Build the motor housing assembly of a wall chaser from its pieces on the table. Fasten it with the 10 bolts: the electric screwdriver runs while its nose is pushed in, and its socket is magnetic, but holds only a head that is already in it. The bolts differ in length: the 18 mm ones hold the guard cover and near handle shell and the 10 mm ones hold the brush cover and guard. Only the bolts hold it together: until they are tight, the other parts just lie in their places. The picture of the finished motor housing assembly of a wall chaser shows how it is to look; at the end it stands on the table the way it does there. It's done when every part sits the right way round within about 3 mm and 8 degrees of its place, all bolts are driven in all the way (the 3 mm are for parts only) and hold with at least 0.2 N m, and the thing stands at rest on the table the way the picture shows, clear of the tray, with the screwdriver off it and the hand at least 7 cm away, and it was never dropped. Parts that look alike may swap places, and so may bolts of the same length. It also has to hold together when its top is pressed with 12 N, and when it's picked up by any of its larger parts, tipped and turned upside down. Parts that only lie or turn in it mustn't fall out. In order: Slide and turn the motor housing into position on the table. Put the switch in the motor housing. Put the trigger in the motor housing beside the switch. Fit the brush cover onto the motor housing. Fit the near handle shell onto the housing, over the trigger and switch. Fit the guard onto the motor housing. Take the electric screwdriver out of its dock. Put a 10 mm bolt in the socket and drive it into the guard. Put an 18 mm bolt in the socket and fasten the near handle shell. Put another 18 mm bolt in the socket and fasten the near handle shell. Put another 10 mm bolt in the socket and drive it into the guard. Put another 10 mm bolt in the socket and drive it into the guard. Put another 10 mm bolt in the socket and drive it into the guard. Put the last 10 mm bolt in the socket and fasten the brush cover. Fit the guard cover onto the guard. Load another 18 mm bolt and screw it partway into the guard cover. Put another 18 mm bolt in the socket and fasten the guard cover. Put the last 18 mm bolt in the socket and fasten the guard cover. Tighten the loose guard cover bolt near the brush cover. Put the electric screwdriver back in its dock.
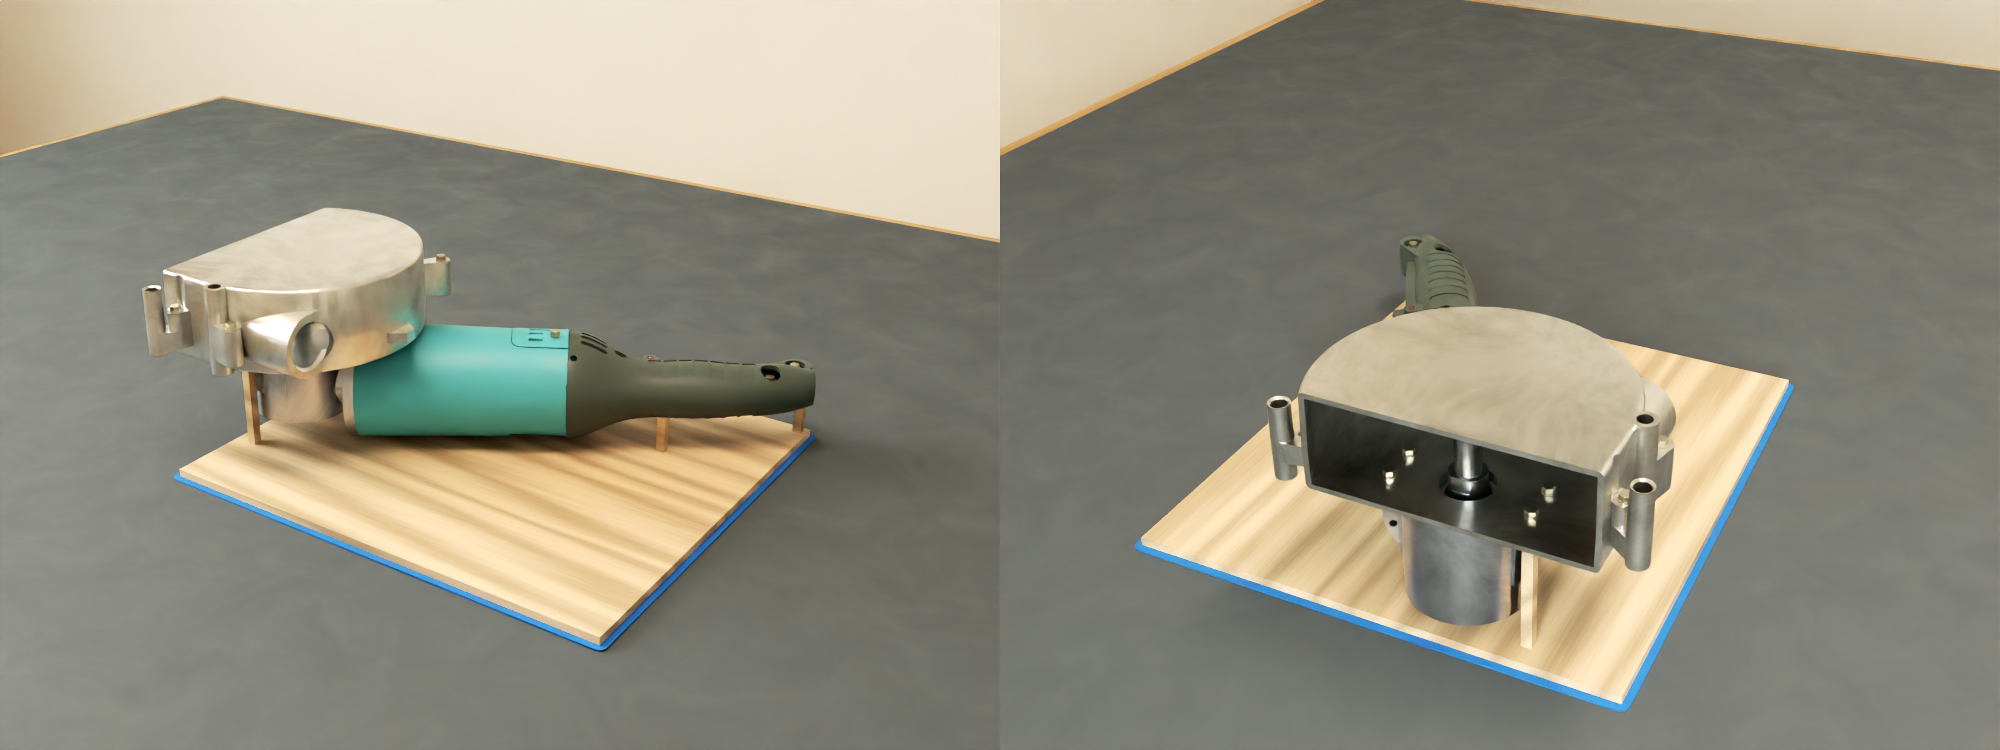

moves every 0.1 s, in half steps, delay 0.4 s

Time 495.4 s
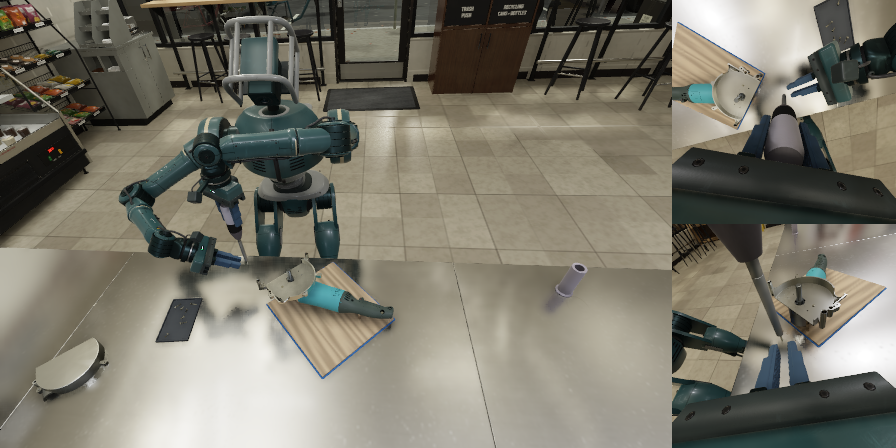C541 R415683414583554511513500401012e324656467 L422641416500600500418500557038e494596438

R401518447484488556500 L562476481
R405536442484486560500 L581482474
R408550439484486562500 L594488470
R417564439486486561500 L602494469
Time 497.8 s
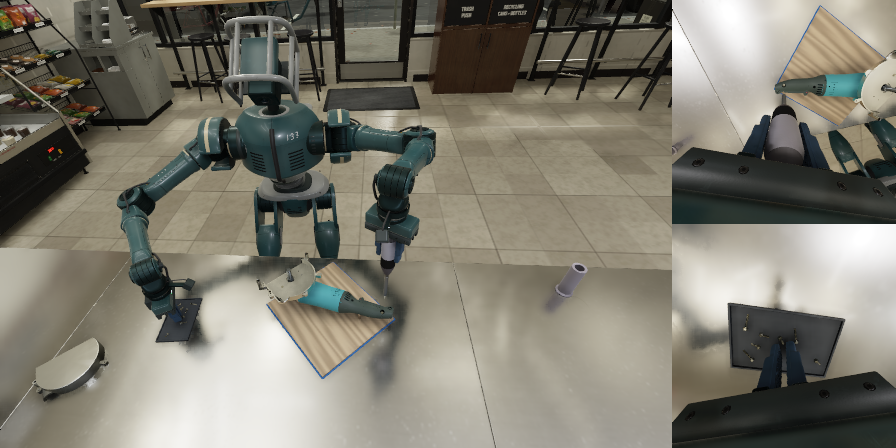C541 R367712387500600500538500407008e332650453 L526649383499600500418499557038e552610452

L498510501
hold
hold
hold
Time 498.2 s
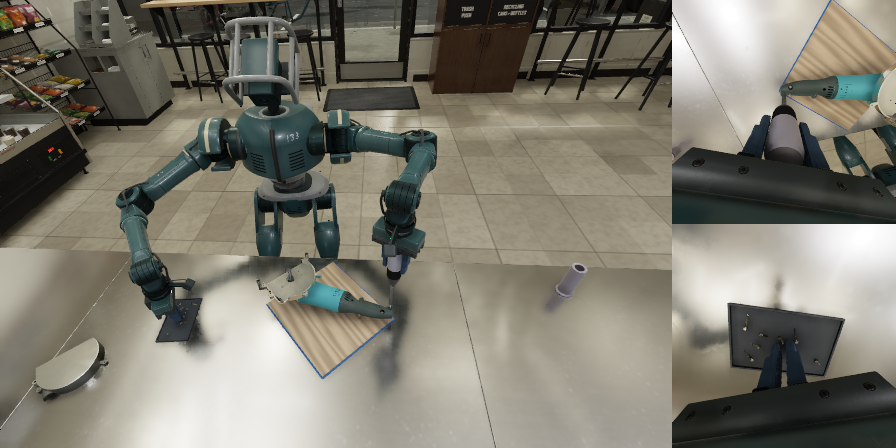C541 R367712386500600500538500407008e332650453 L529657382499600500418500557038e553613452

hold
hold
hold
hold
hold
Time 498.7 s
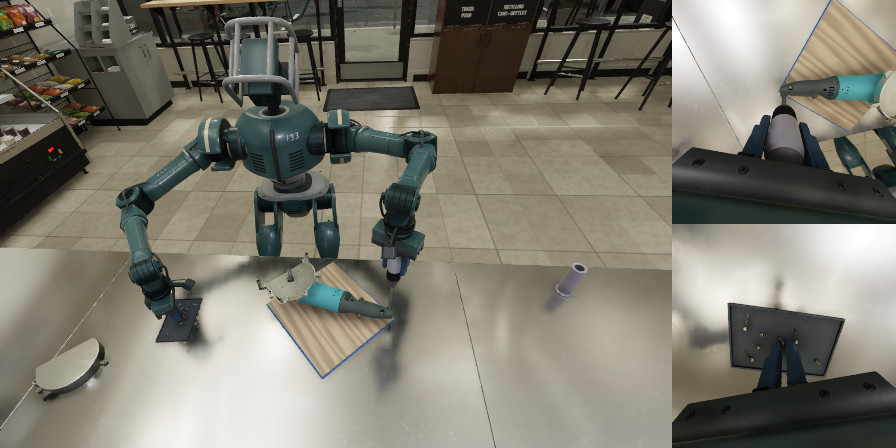C541 R367712387500600500538500407008e332650453 L528658382499600500418500557038e554614452

hold
hold
hold
hold
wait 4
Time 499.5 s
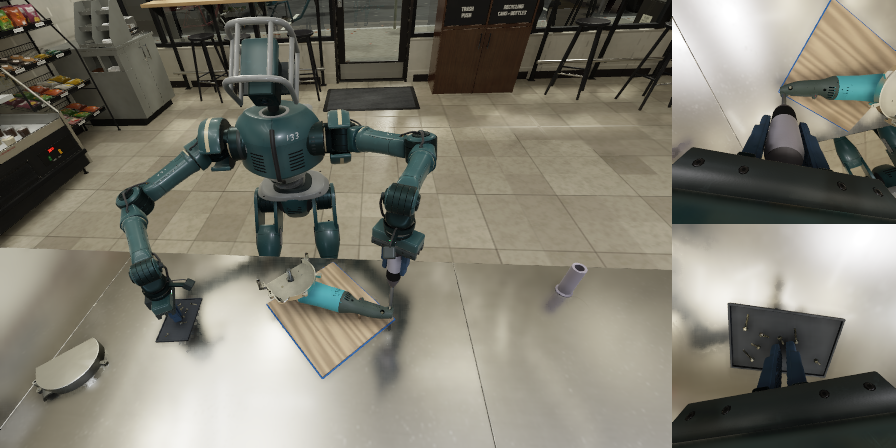C541 R367712387500600500538500407008e332650453 L528658382499600500418500557038e554614452

hold
hold
hold
hold
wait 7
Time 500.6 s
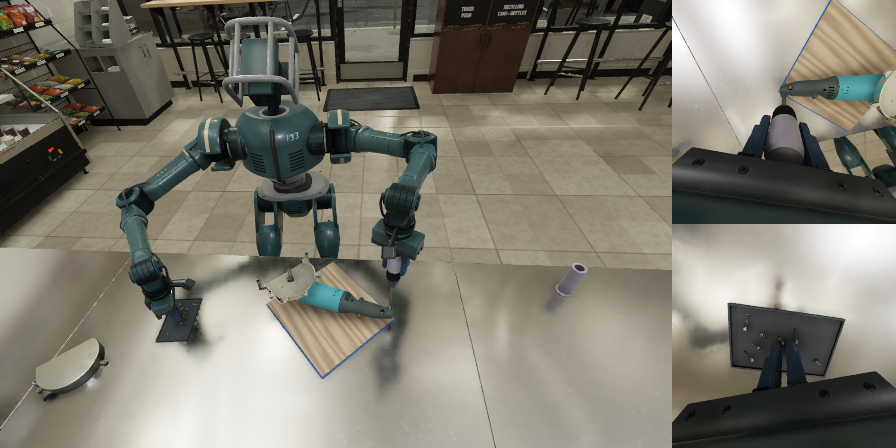C541 R367712387500600500538500407008e332650453 L528658382499600500418500557038e554614452

hold
hold
hold
hold
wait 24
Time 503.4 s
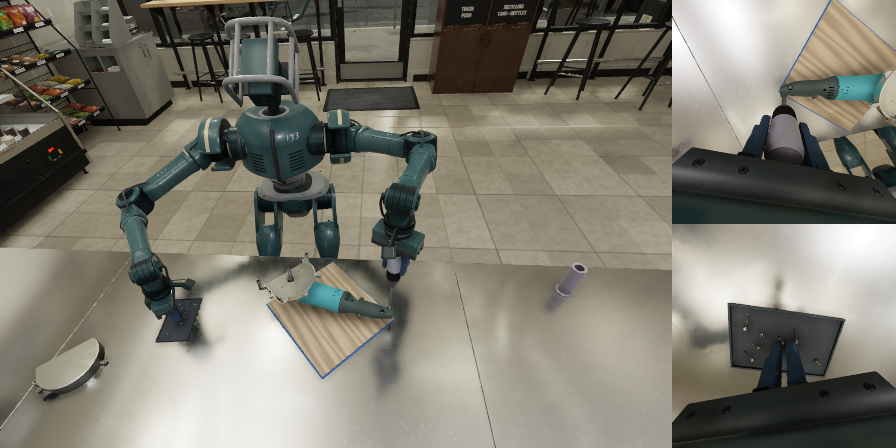C541 R367712387500600500538500407008e332650453 L528658382499600500418500557038e554614452

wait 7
R498502501 L501498502
R499504503 L501500502
R499508503 L501500502
R501510502 L501502502
R500510500
R500506500 L500502500
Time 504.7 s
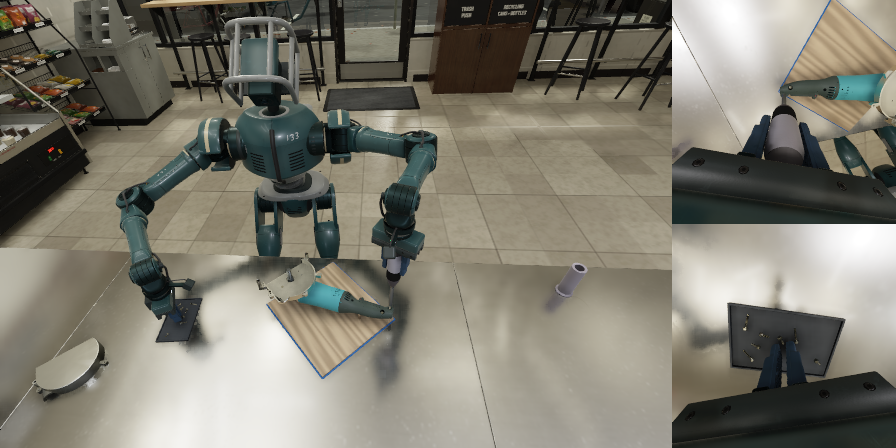C541 R367712387500600500538500407008e332650453 L528658382499600500418500557038e554614452

R500504500
L498502501
R500502500500500500497
hold
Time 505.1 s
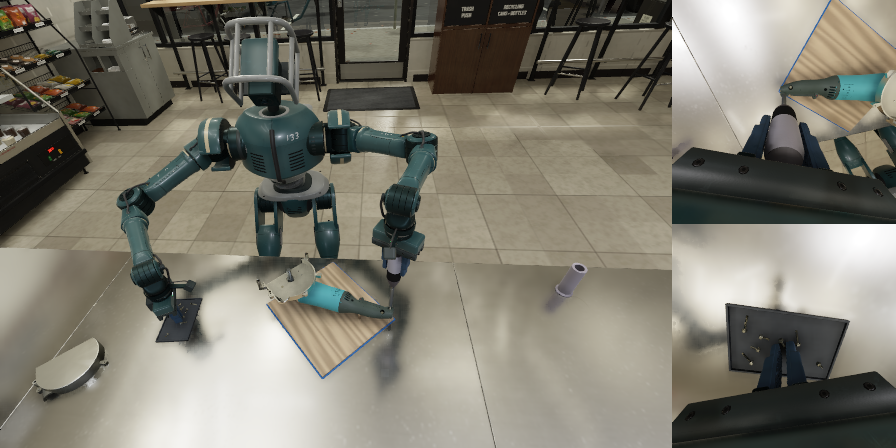C541 R367714387500600500538500407008e332650453 L529659383499600500418500557038e554615453

hold
R500502500500500500497 L500498500
hold
hold
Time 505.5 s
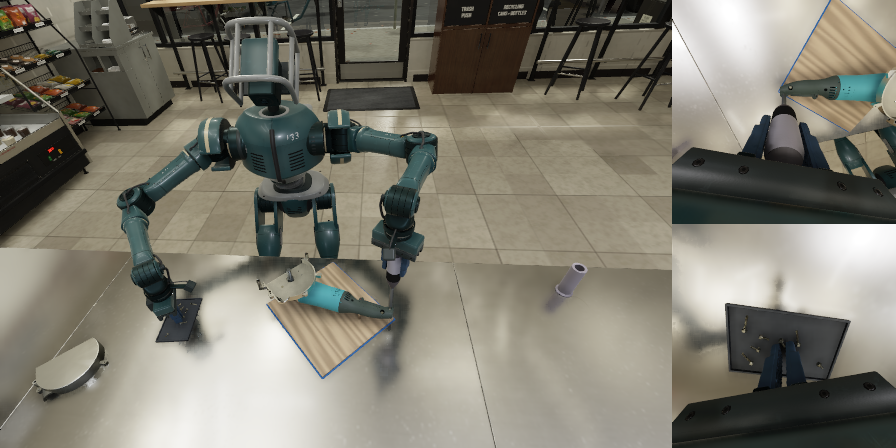C541 R367714387499600500538500407003e332651453 L528660383499600500418500557038e554615453

R500502500500500500504
hold
hold
hold
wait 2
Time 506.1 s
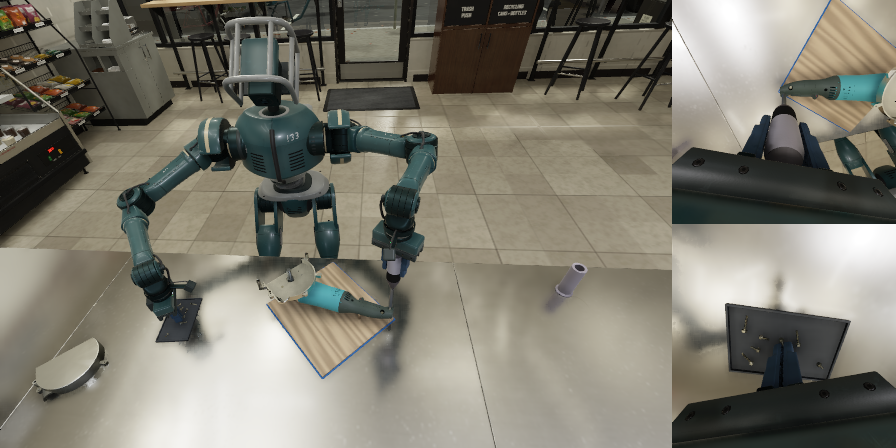C541 R367714387499600500538500407002e332651453 L529660383499600500418500557038e554615453

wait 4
Le502530495
hold
hold
R500502500
hold
hold
hold
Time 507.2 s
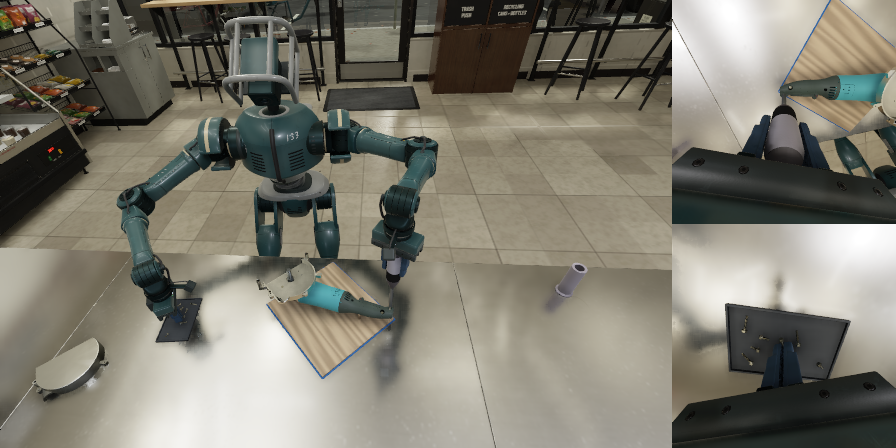C541 R367714387499600500538500407002e332650453 L529660383500600500418500557038e554619452

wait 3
L500498500
L500500500
R500498500 L502504499
R500490500 L500508500
R502476499499500498500 L500510500
R504460500501500497500 L500510500
R518448510508498488500 L500510500
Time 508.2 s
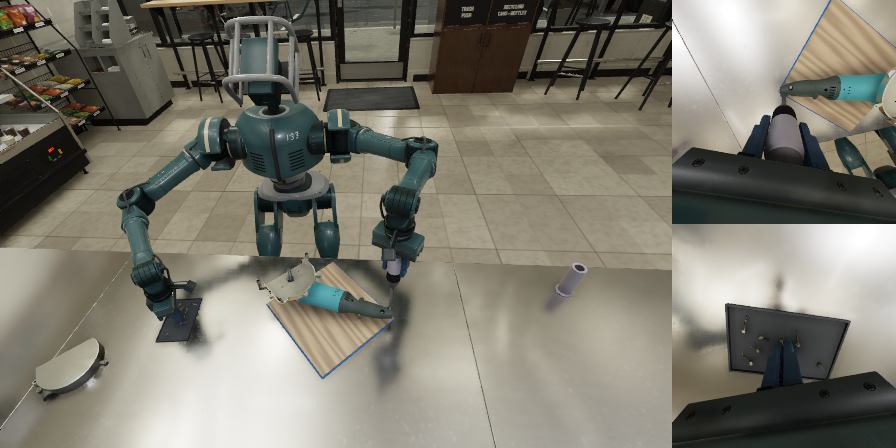C541 R367714387499600500538500407002e333650453 L529660383499600500418500557038e554619452

R531438519516496477500 L500512500
R553434529525494462500 L500514500
R572436537530492451500 L500514500
R591446544534490445500
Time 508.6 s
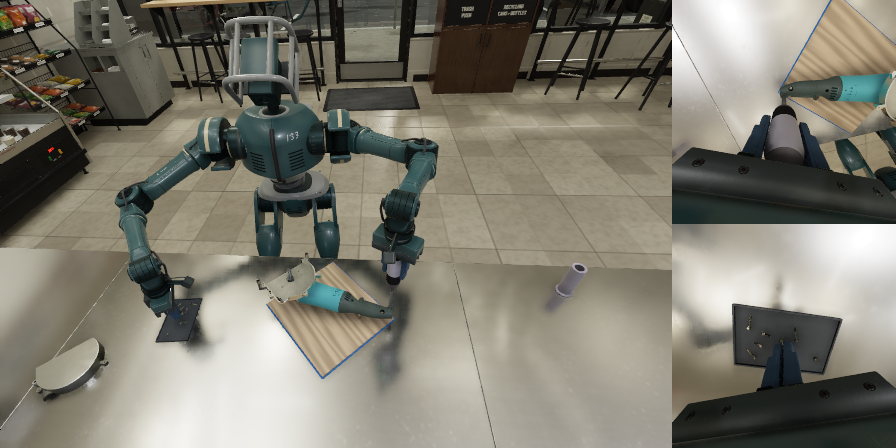C541 R368708387501600501538500407002e332649453 L529662383499600500418499557038e555620452

R603458552536490439500
R609468556537490437500
R606474555536492435500
R605480551534494436500 L502510499
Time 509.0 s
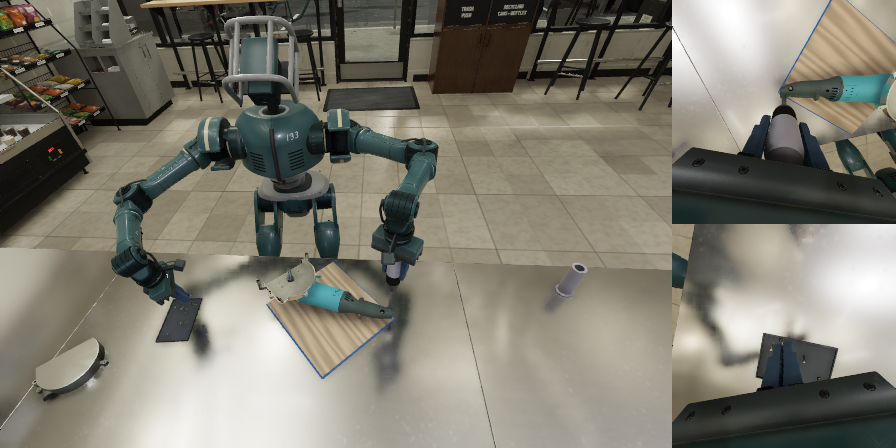C541 R380695394529594519543505410002e332647452 L528663383499600500418500557038e555620452

R600486546533494437500
R587488541527496444500
R569490535523498454500
R548492524516498468500
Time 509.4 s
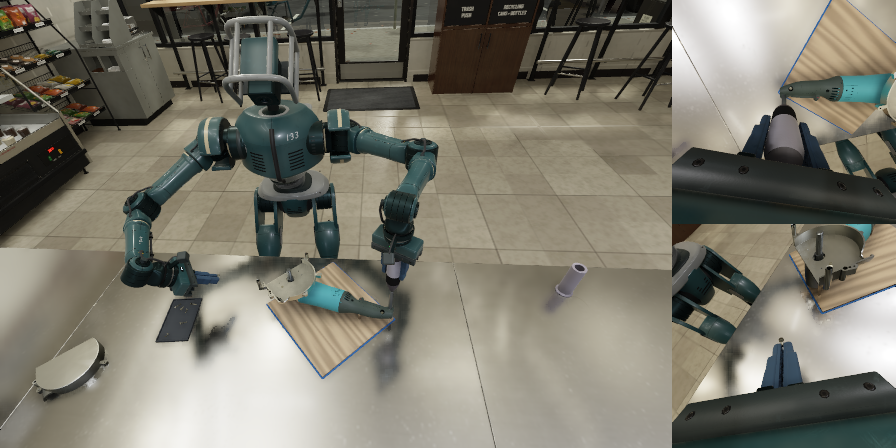C541 R402689406564564543552506415002e337654450 L528663383500600500418500557038e555620452

R530496513510500482500
R515498504505500491500 L502512499
hold
R502500499
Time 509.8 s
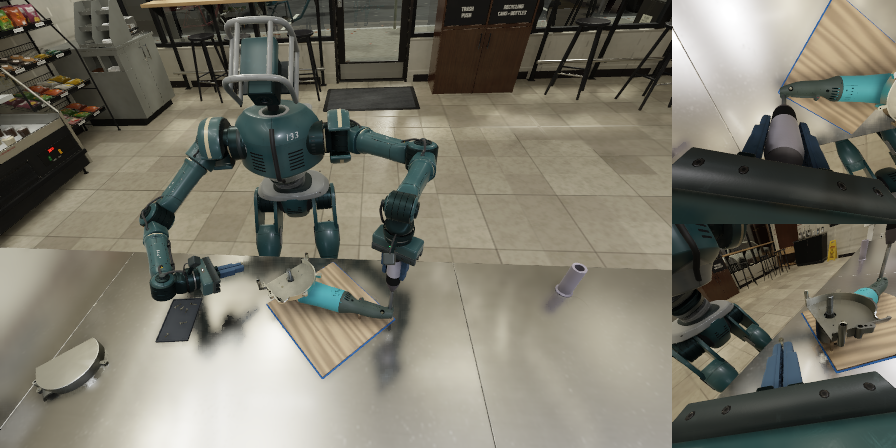C541 R419686414580527554556502417002e343666452 L529663383499600500418500557038e555620452

hold
L500510500
hold
hold
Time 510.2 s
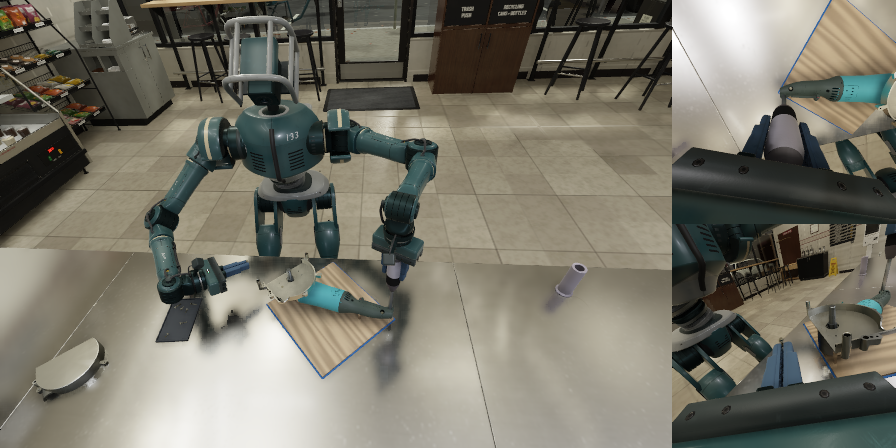C541 R422686415581520555556501417002e345669452 L529663383499600500418499557038e555620452

L502510499
hold
hold
hold
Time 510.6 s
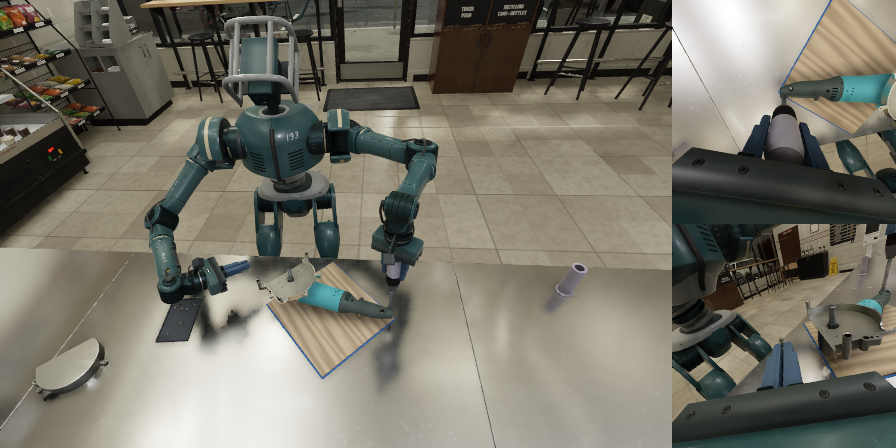C541 R422686415581520555556501417002e345669452 L528663383499600500418500557038e555620452

hold
L502510499
hold
hold
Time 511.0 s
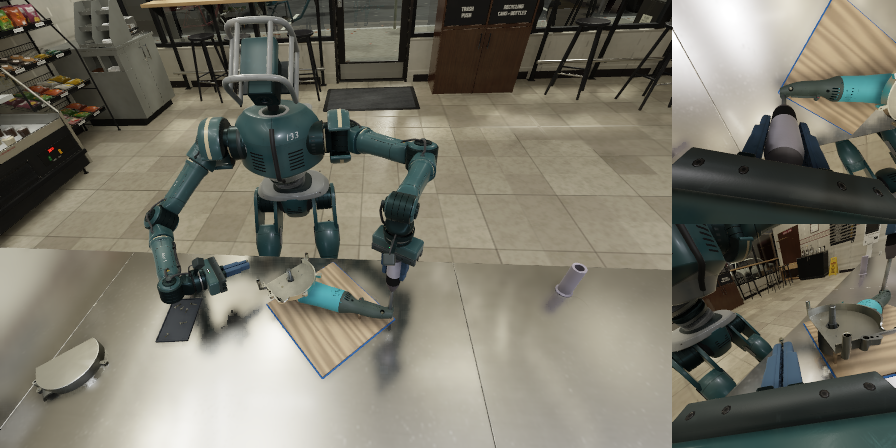C541 R422686415581520555556501417002e345669452 L529664383499600500418499557038e555620452

L501512497
hold
L500510500
L500510500
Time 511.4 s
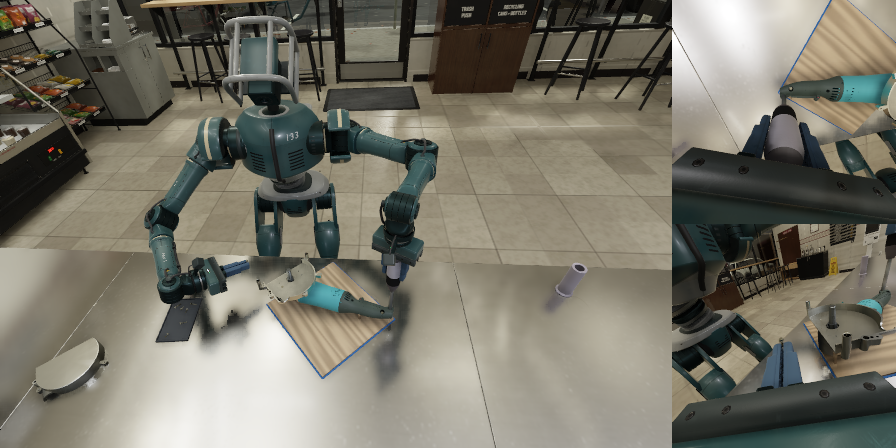C541 R422686415581520555556501417002e345669452 L529664383499600500418499557038e555621452

hold
hold
hold
hold
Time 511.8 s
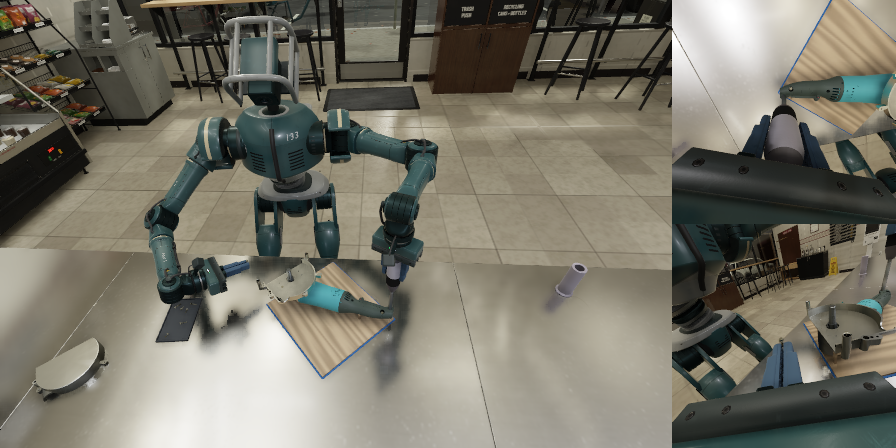C541 R422686415581520555556501417002e345669452 L528664383499600500418500557038e555621452

hold
L500512500
hold
hold
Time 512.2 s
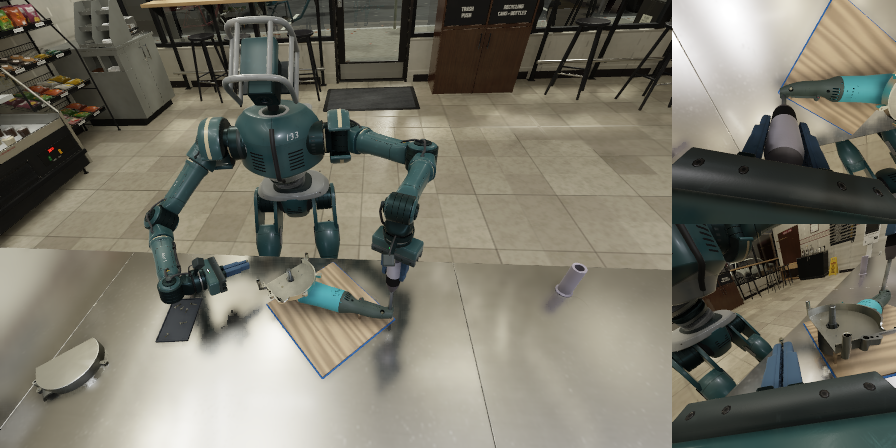C541 R422686415581520555556501417002e345669452 L529664383499600500418500557038e555621452

hold
hold
hold
hold
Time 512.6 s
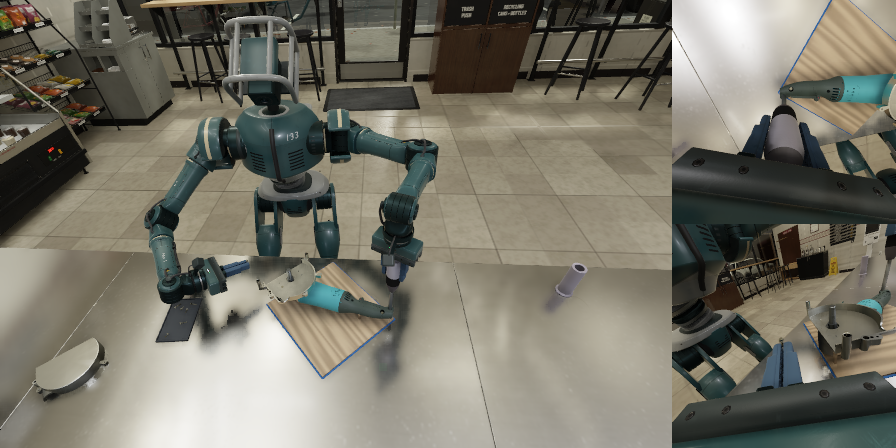C541 R422686415581520555556501417002e345669452 L528664383500600500418500557038e555621452

hold
hold
L502510499
hold
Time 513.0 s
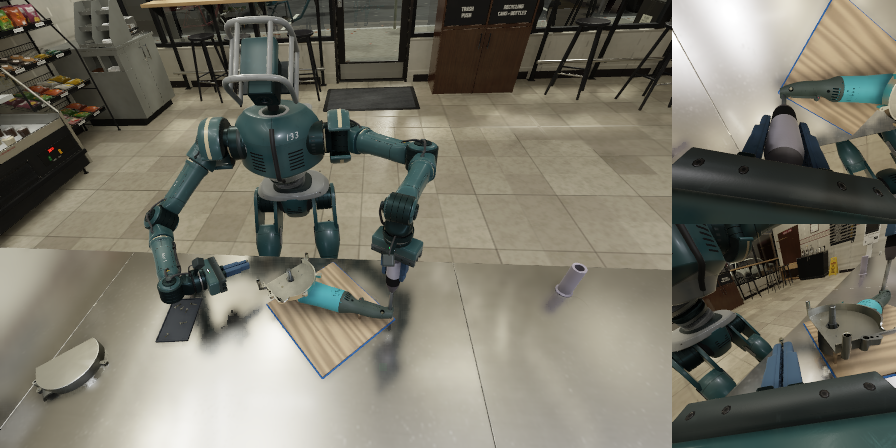C541 R422686415581520555556501417002e345669452 L528664383500600500418500557038e555621452

hold
hold
hold
hold
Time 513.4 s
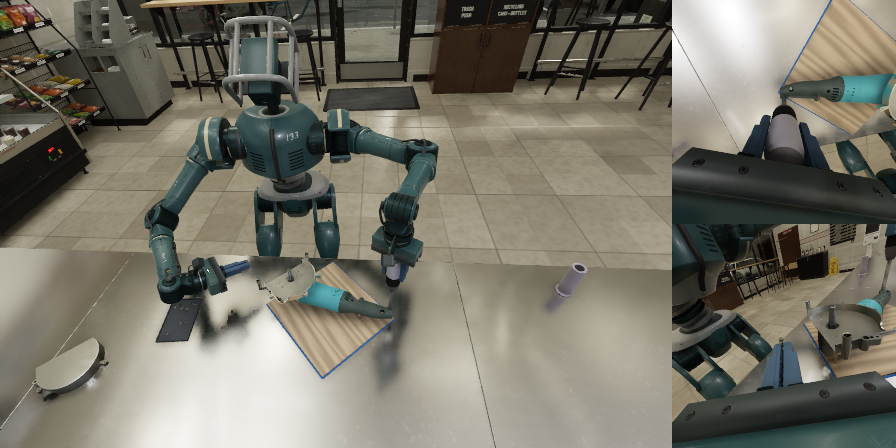C541 R422686415581520555556501417002e345669452 L528664383499600500418500557038e555621452

hold
L502510499
hold
hold
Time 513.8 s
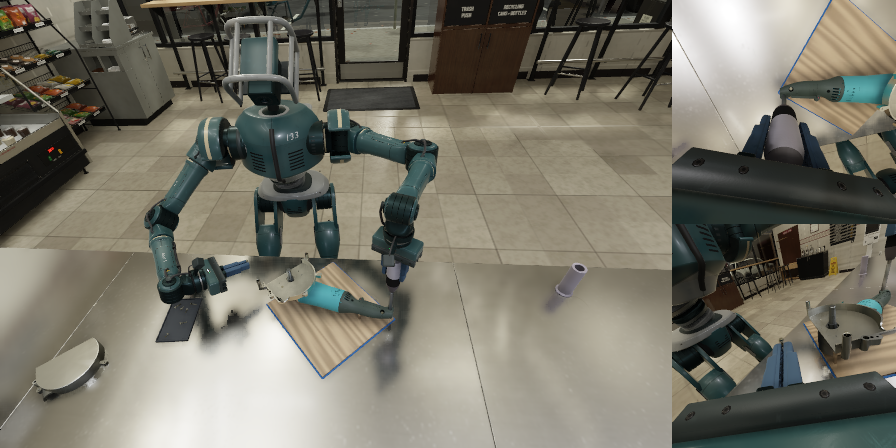C541 R422686415581520555556501417002e345669452 L529664383499600500418500557038e555621452

hold
hold
hold
hold
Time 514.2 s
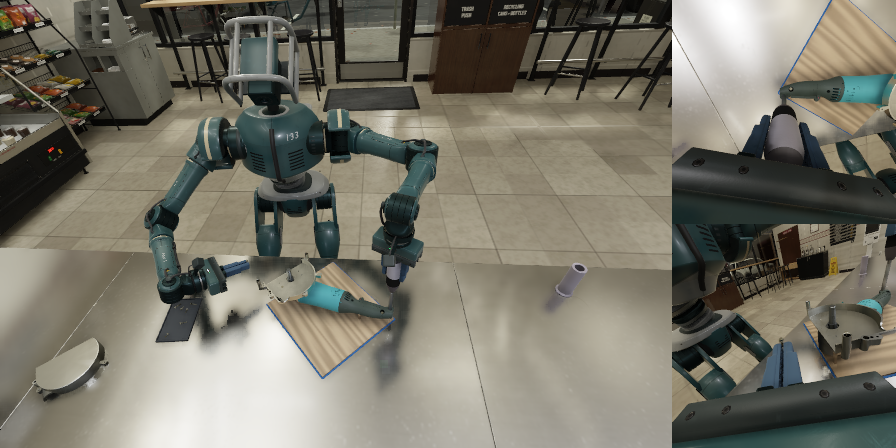C541 R422686415581520555556501417002e345669452 L529664383499600500418499557038e555621452

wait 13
L500506500
L500502500
L500492500
L502480499
L502464499
L500444500
L498450501
L500462500
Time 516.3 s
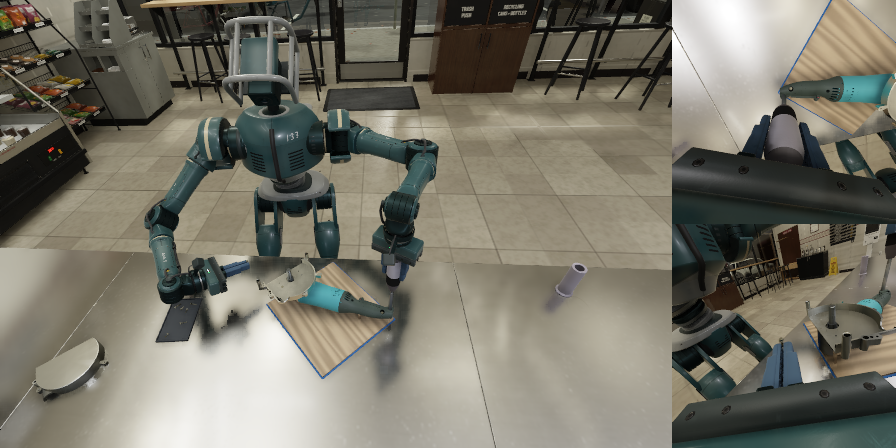C541 R422686415581520555556501417002e345669452 L529664383499600500418499557038e555621452

L500476500
hold
hold
hold
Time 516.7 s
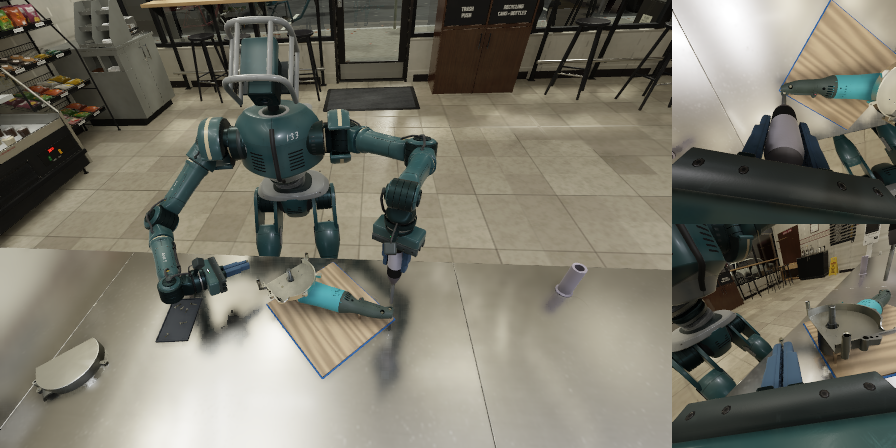C541 R422686415581520555556501417002e345669452 L529654382499600500418500557038e554617452

L501498502
hold
hold
hold
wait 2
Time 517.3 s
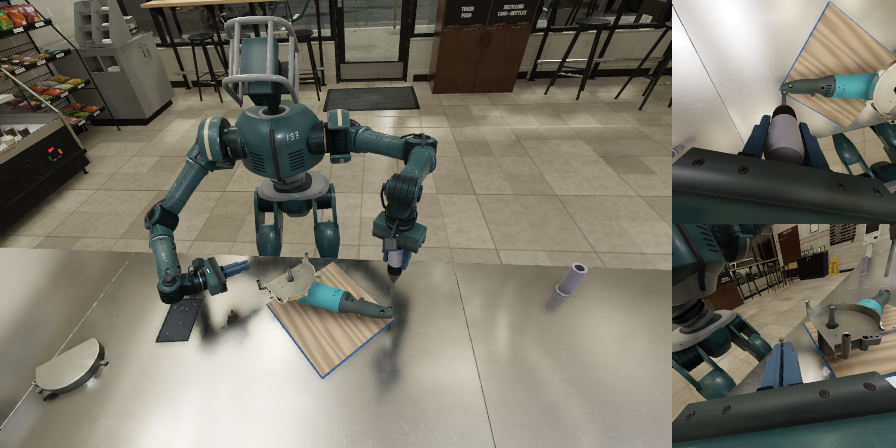C541 R422686415581520555556501417002e345669452 L529652383499600500418500557038e553616451

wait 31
L498492501
L496486500
L485474505
L473460508
L452450515500502500500e485470496
L433446522500504500500e481458498
L418452529500504500500e478450499
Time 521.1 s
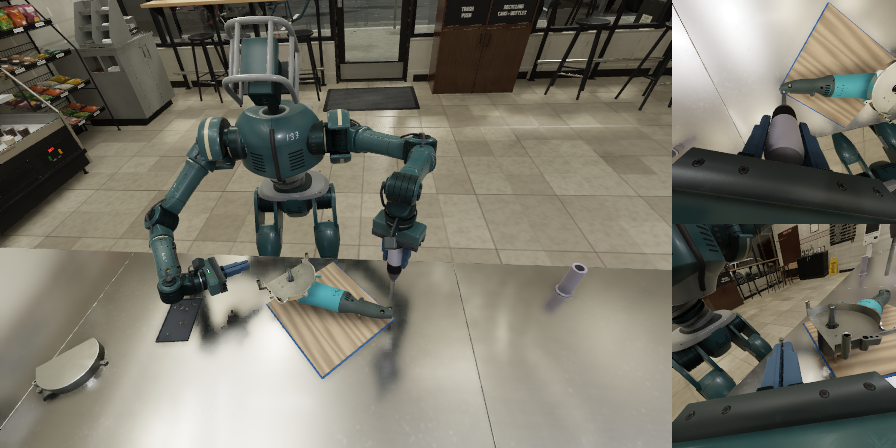C541 R422686415581520555556501417002e345669452 L528651383499600500418500557038e553616451

L407458532500506500500
L398468531500506500500e468468488
L391474530500506500500
L392478532500506500500
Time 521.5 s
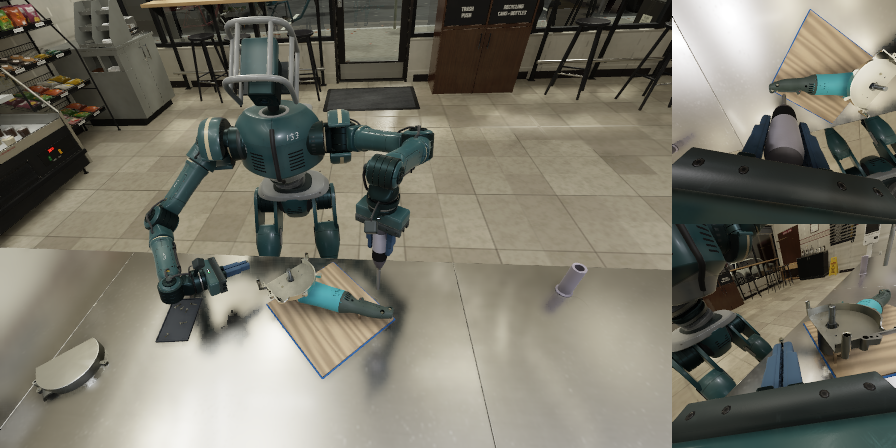C541 R422686415581520555556501417002e345669452 L517641386499600500419500558038e550610450

L395482535501508502500
L395482535501508502500
L392482534500506500500
L392486534500506500500e437476483
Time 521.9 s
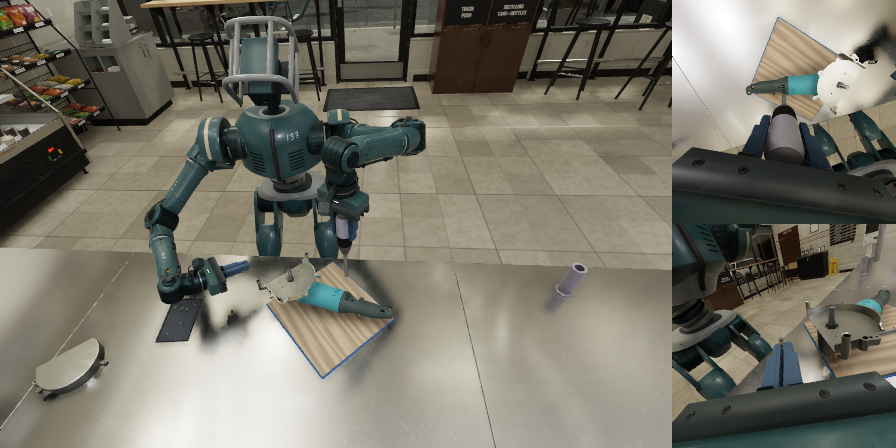C541 R422686415581520555556501417002e345669452 L495635393500600500421500561038e543602448

L392490534500506500500
L395492535500506500500
L396492537498506501500
L394496538499506503500
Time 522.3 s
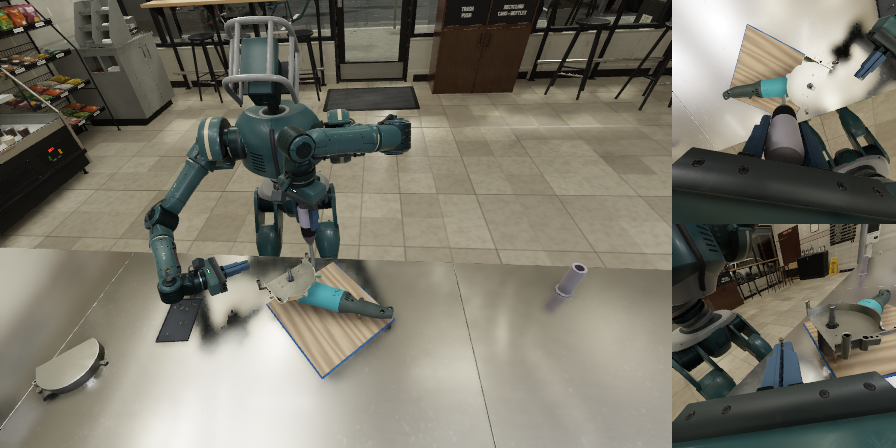C541 R422686415581520555556501417002e345669452 L473632400500600500424500565038e532599443

L397500534501506502500
L404506531500506500500
L410510528
L425516523
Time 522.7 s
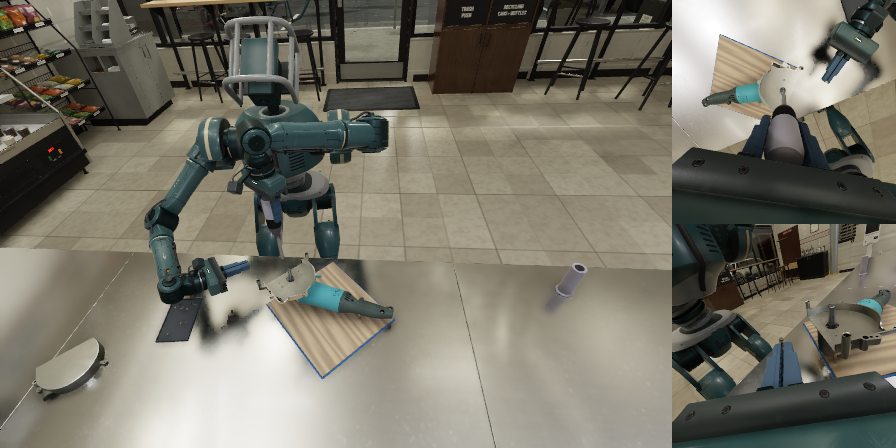C541 R422686415581520555556501417002e345669452 L450631407500600500427500569038e518595440

L440524519
L463528510
L478528506
L491522504
